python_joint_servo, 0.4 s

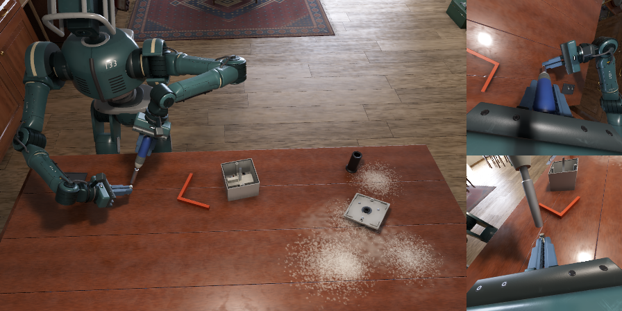R joints 67 4 -66 53 -68 81 -80, 478 109 121, -42 69 -58, 86 52 -1, 4. L joints 112 67 -95 119 -72 69 52, 428 193 279, 26 -43 -86, -7 -90 42, 29. Torso joints 343. Base. Camera 1171 470 1121, -64 2 -77, 4 100 -1
right.servo_j([1.162, 0.069, -1.158, 0.927, -1.180, 1.415, -1.405])
right.gripper.move(0.004)
left.servo_j([1.949, 1.169, -1.658, 2.079, -1.260, 1.206, 0.903])
left.gripper.move(0.029)
torso.move(0.343)
base.move(0.000, 0.000, 0.000)

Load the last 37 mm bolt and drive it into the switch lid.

right.servo_j([1.169, 0.071, -1.156, 0.946, -1.179, 1.413, -1.388])
right.gripper.move(0.000)
left.servo_j([1.950, 1.170, -1.657, 2.080, -1.259, 1.206, 0.903])
left.gripper.move(0.000)
